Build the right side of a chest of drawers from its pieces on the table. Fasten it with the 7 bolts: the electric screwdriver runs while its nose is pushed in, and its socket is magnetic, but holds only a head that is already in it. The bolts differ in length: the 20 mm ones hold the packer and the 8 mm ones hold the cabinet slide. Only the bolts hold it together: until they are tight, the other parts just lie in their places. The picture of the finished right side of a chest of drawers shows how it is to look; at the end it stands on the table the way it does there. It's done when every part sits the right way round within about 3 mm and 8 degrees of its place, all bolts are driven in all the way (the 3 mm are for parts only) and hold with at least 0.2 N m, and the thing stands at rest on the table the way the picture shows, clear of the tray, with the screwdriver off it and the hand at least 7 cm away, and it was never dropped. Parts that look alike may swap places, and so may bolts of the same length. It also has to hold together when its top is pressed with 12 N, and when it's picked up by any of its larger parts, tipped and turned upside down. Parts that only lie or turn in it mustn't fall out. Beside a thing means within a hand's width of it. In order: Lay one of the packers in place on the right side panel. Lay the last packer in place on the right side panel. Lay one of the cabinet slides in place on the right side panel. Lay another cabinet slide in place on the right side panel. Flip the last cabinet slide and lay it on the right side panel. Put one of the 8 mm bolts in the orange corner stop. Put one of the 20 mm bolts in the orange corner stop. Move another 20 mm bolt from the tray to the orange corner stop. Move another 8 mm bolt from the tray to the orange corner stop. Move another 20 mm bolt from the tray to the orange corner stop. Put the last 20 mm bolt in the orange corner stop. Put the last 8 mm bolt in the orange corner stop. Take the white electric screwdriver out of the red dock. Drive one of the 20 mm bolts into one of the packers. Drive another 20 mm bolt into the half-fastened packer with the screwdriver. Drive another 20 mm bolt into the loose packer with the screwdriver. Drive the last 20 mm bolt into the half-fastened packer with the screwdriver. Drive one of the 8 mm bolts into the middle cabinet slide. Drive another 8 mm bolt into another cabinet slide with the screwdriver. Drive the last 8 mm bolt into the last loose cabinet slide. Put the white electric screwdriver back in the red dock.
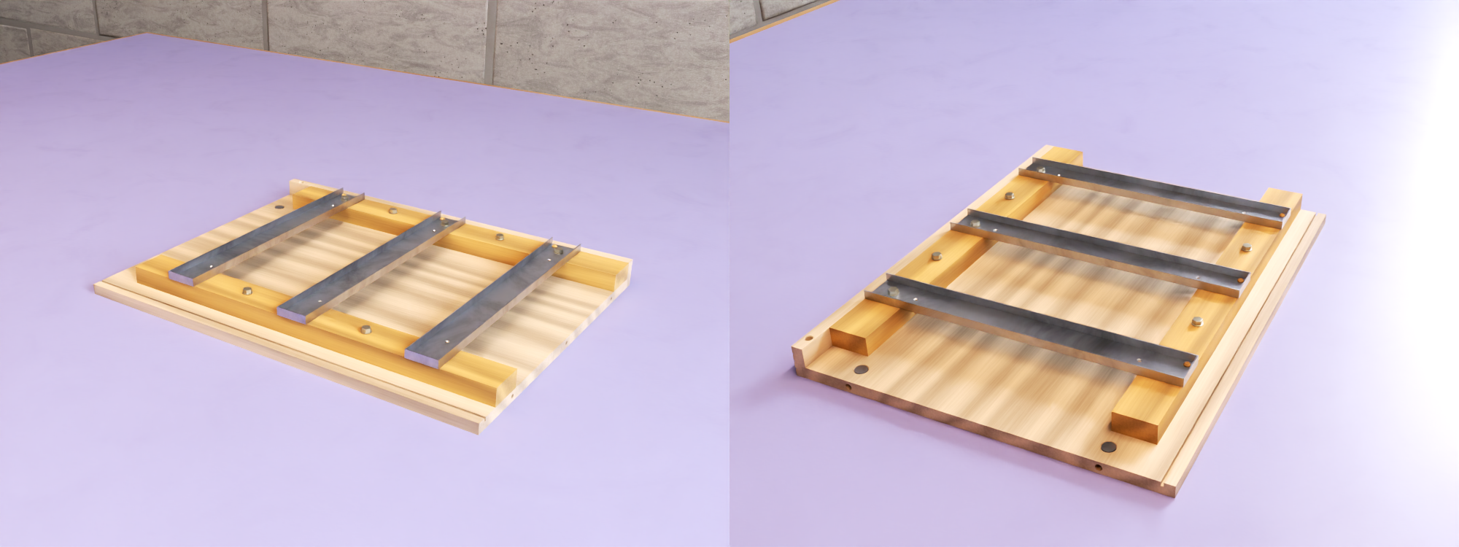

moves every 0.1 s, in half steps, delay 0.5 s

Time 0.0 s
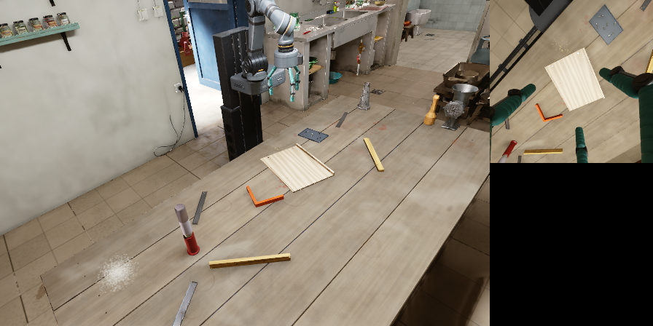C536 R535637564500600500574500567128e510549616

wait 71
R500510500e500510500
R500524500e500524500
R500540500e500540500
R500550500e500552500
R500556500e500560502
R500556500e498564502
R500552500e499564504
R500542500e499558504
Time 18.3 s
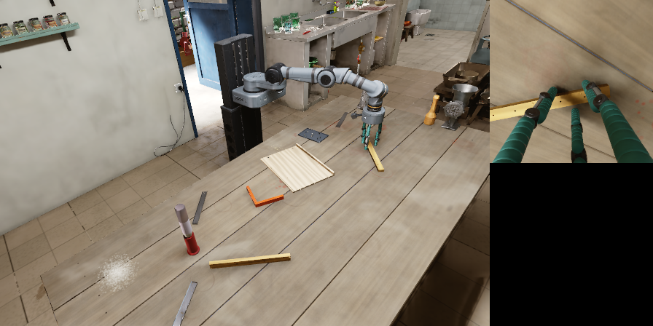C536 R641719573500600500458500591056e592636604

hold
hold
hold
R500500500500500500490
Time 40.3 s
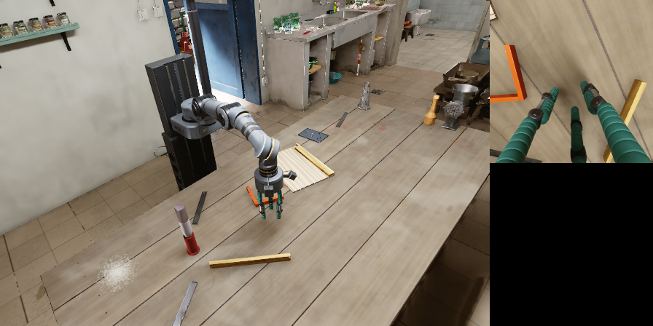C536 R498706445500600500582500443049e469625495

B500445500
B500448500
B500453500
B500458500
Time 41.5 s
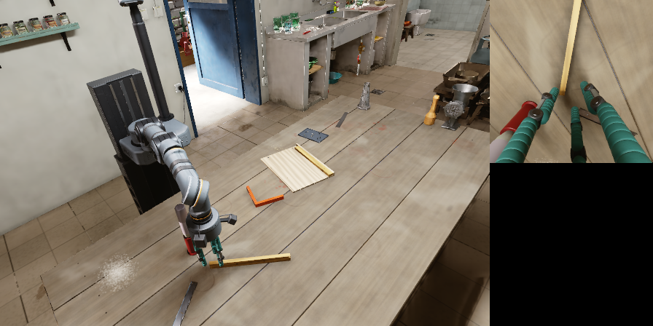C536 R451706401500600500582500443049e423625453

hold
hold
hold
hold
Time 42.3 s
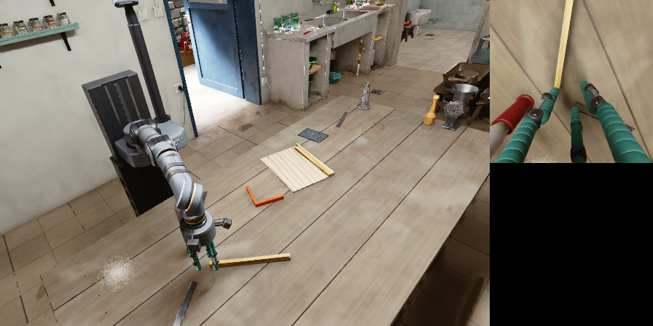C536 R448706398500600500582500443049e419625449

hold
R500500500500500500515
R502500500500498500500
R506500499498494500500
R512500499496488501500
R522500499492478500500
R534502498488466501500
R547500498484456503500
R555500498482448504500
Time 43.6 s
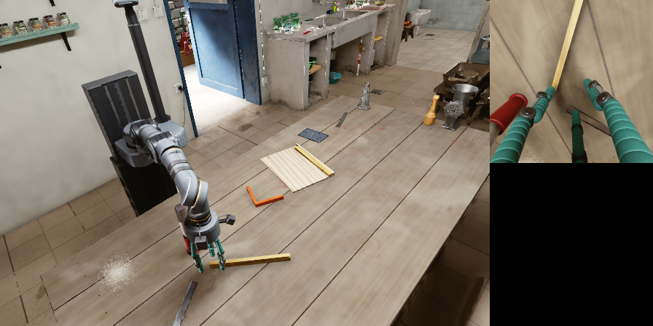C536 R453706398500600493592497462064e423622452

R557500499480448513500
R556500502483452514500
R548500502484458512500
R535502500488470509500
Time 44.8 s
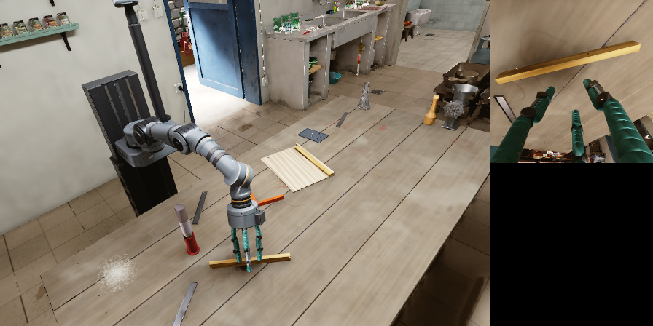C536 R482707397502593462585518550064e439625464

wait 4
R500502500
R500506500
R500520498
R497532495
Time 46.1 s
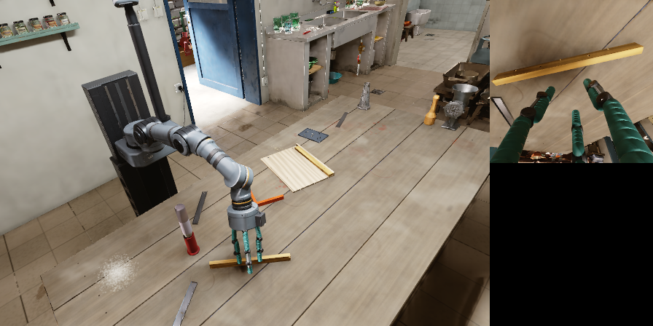C536 R482711397502593463585518550064e439627464

R500512510
R499506515
R499502521
R498500527
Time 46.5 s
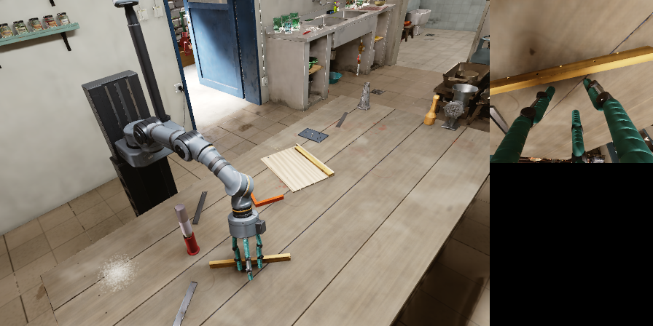C536 R482718397502593463585518550064e439632463

R498500535
R498500537
R499500539
R499500539
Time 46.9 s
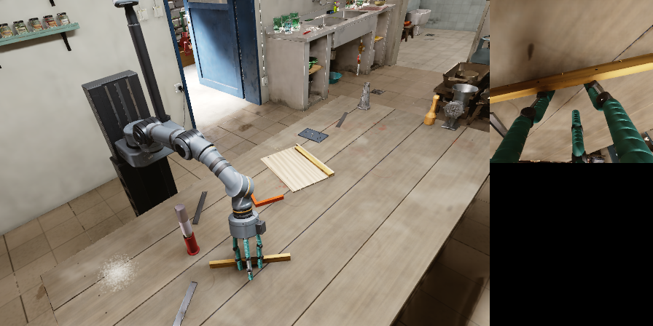C536 R481719400502593462585518550064e439629464

R499500541
R497500540
R497500540
R499500539
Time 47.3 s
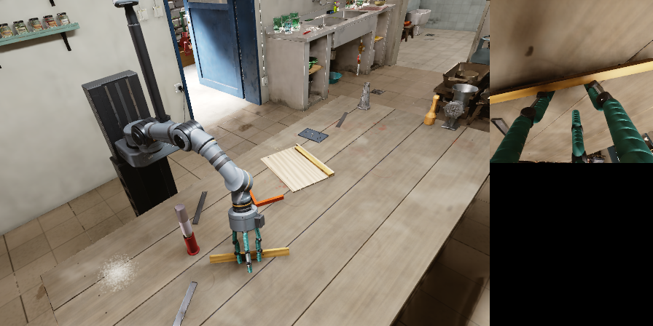C536 R481719407502593462585518550064e440621467

R499500539e500488516
R499500539
R497500540
R500500537
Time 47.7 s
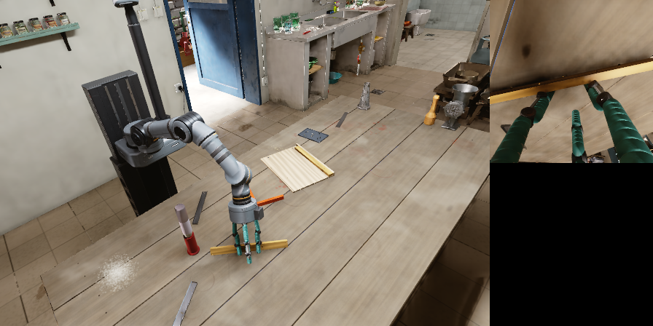C536 R481719416503593462585518550064e440616471

R500502535
R497502525
R499500513
R499500504
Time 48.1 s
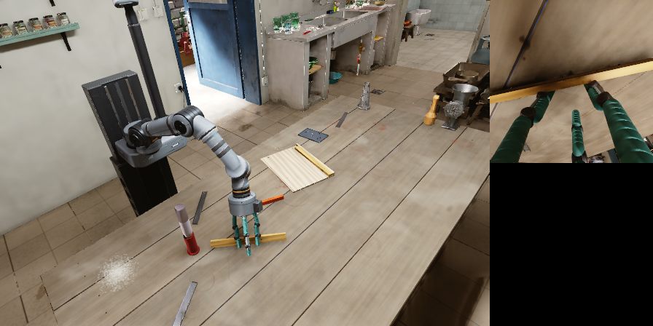C536 R480719425502593462585518550064e440612476

hold
hold
hold
hold
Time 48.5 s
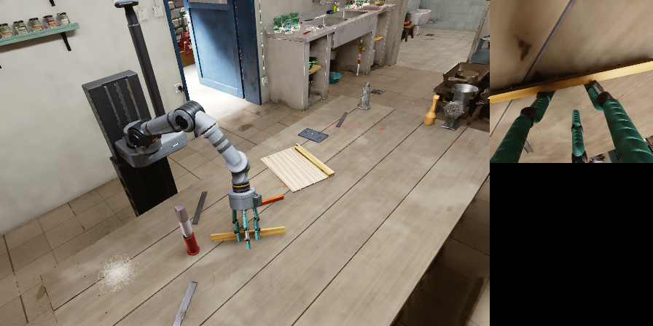C536 R480719430502593462585518550064e441611478

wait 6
R500498500
R500494498
R501486494
R500478492
R501468494502500502500
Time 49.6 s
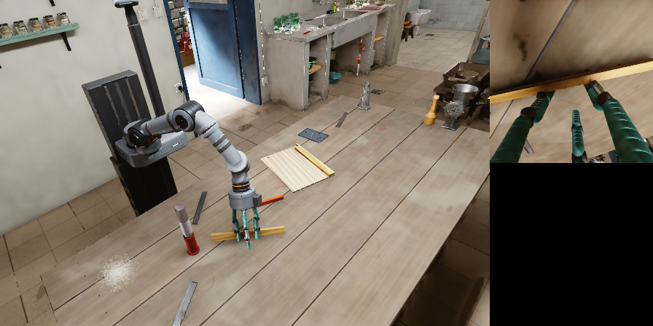C536 R480719430502593463585518550064e441611478

R500458500504500501500
R500458516510500500476
R496468538519502502500
R497480558529500502500
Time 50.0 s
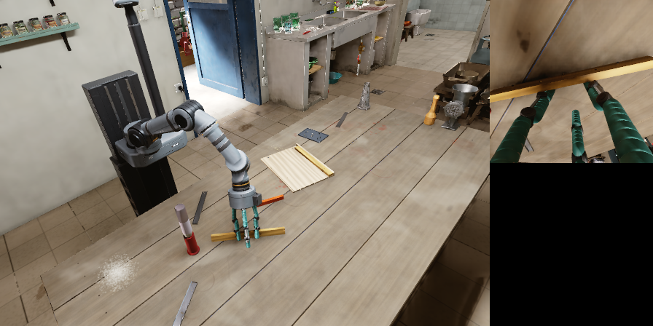C536 R480717429502593463585518550064e440609478

R498494574537500502500
R498502574537500502500
R499504562531500501500
R499504541523500501500
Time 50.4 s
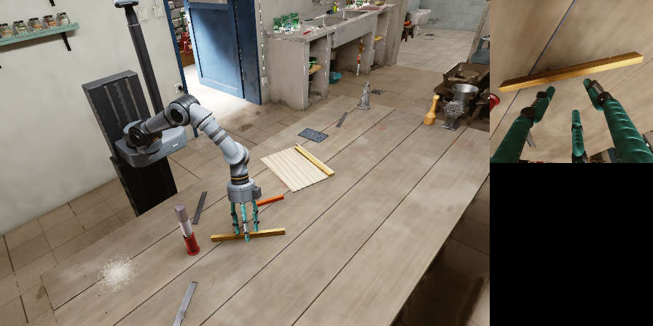C536 R480708433501595470585515551059e437603479

R499502521
R497502507504500501500
hold
hold
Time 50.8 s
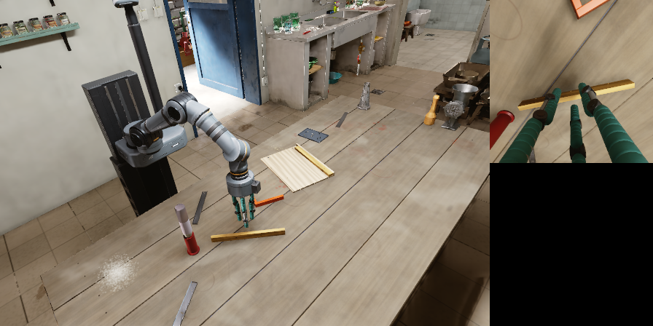C536 R480707448501600494584503553040e437603478

R500500500
hold
hold
hold
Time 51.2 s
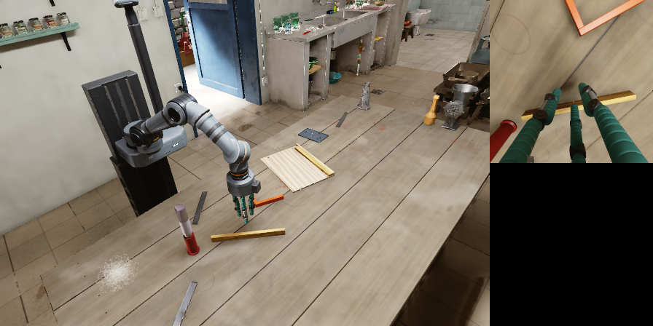C536 R479708450500600500584500554040e437603477

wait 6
R502502498
R502504489
R501506477
R503510467
R503516456
R503518456
R503520467
R501522479500500498500
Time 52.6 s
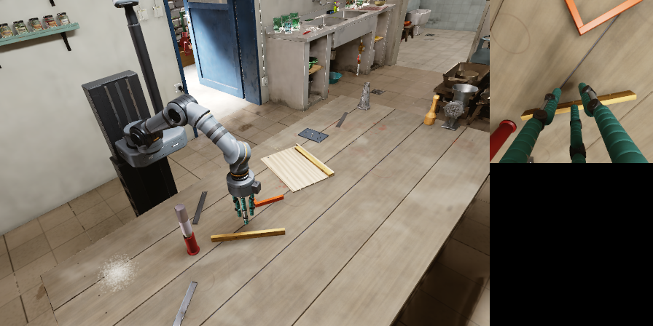C536 R479708449500600500585500553040e437605476

R500524492
R499524496
R500520500
R500516500
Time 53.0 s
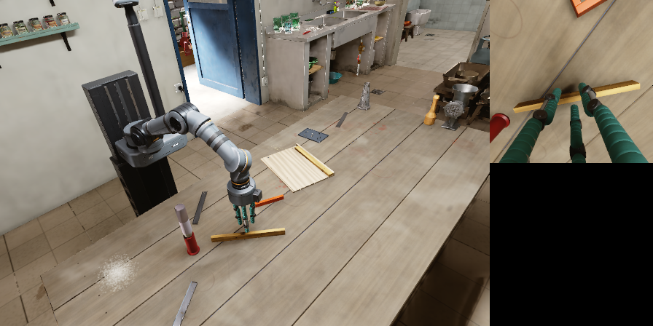C536 R480712440500600500585500553040e438612471

R500510500
hold
hold
hold
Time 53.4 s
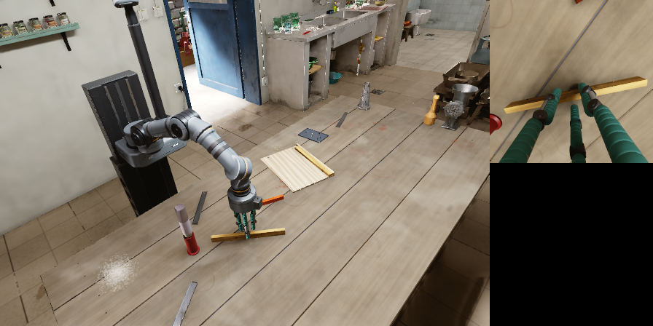C536 R480717438500600500585500553040e439615470

R500500500500500500472
hold
hold
hold
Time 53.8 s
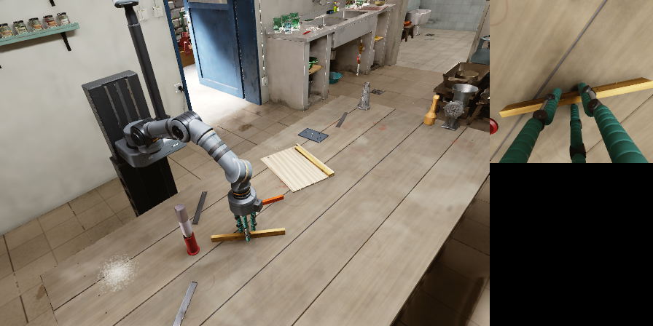C536 R480719438500600500585500553040e439616470

hold
hold
hold
hold
hold
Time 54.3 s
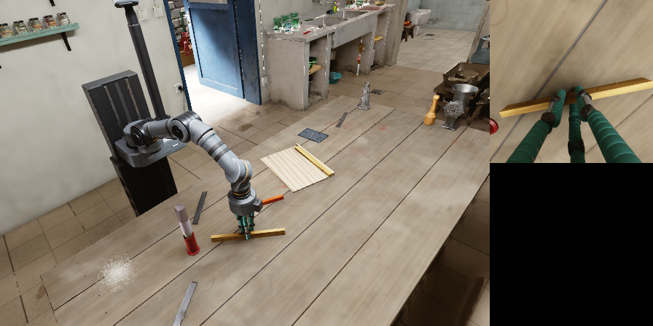C536 R480719438500600500585500553022e439616470

hold
hold
hold
hold
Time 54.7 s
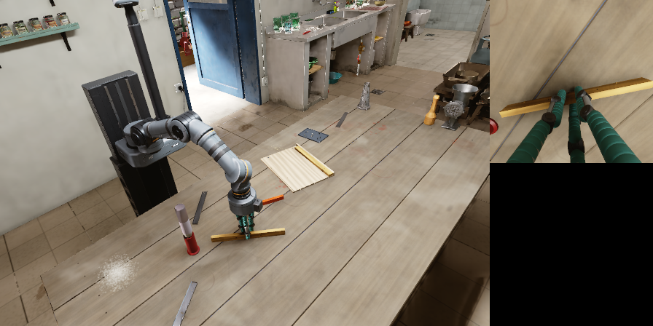C536 R480719438500600500585500553021e439616470

hold
R500500502
R501500504
R501500514
R500500527
R500500539
R502500545
R503500551
R503500551
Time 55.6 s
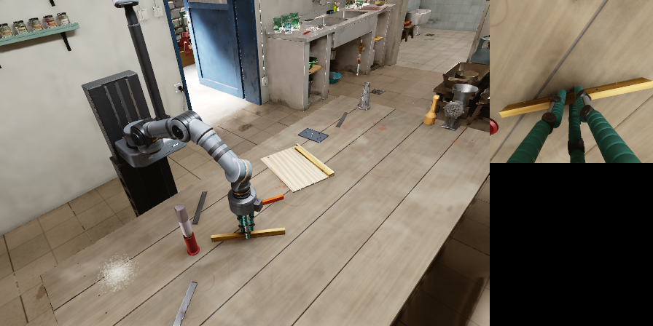C536 R480719440500600500584500554021e439615470

R503500551
R501500551
R502500547
R502500538
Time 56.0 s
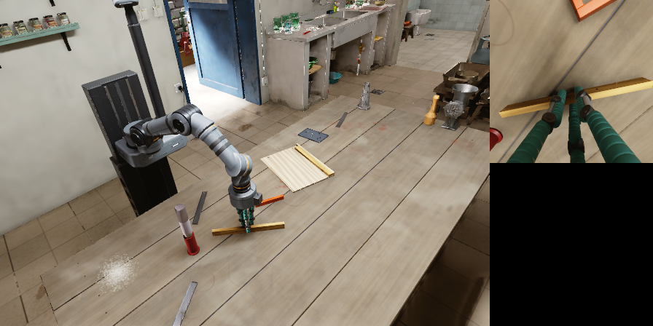C536 R480719449501600500584500554021e440610475

R502500526
R501500512
R500500502509500502500
R499498496517500502500
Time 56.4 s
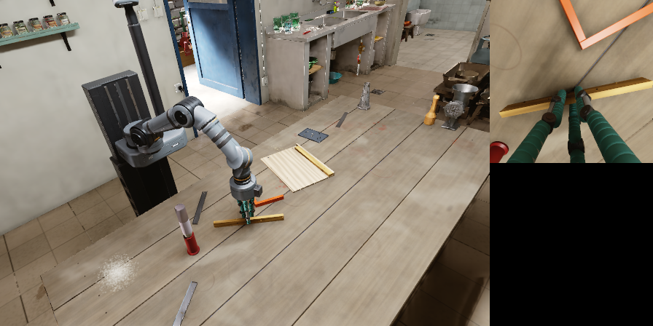C536 R481719458501600500585500553021e441607479

R498500492527500502500
R500500490533500501500
R500500490535502502500
R502500491535502502500
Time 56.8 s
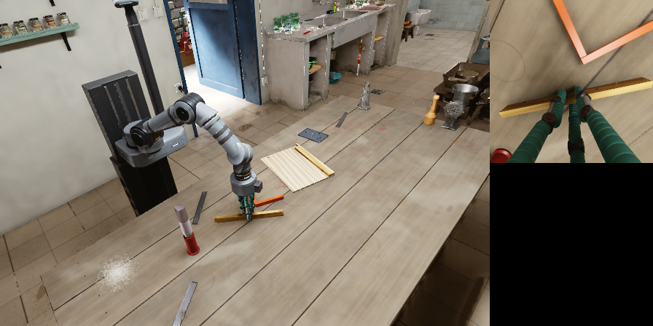C536 R481718463500600502585499553021e442606482

R502502491533500501500
R500502492527500500500
R500502492525500501500
R499500496519500502500
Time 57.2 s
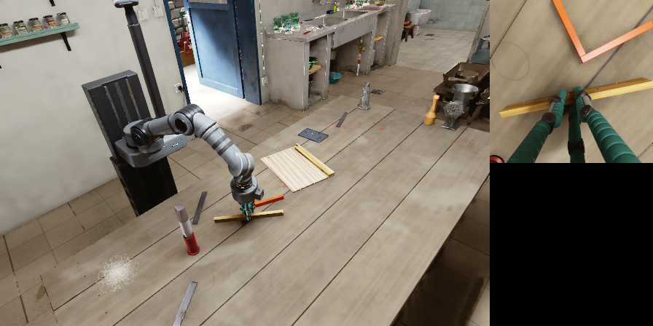C536 R481718462499597525585488552021e441616472

R500502500510500500500e502588502
R498502502
hold
hold
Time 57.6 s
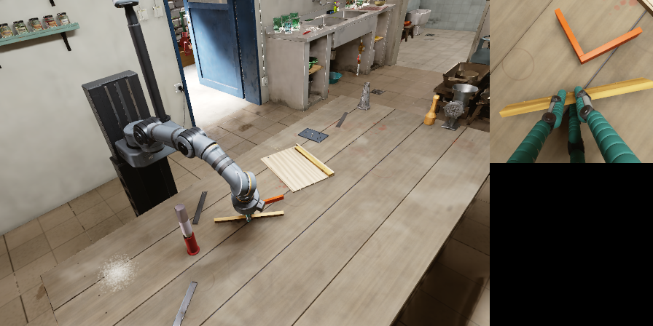C536 R481718460498589545584477548021e441636464

R502500500500502500500
hold
hold
hold
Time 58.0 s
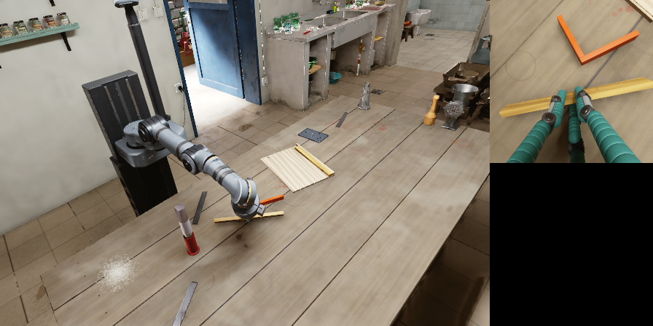C536 R481718460498587549584475547021e442647465

hold
hold
hold
hold
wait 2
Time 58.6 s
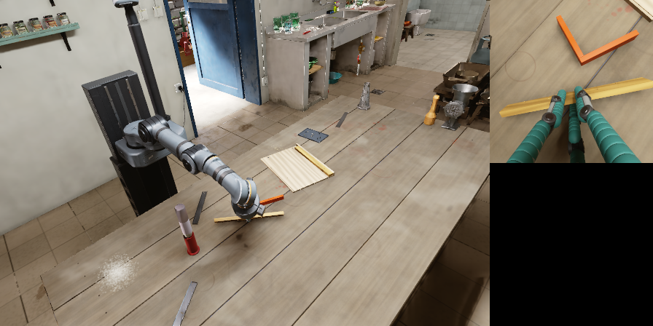C536 R481718460498587550585475547021e442647465

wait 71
R498500500500500500535
Re505488503
R497500503
R492500510
R485502516
R478504521498500502500
R475506524498500502500
R475506526
R475508524
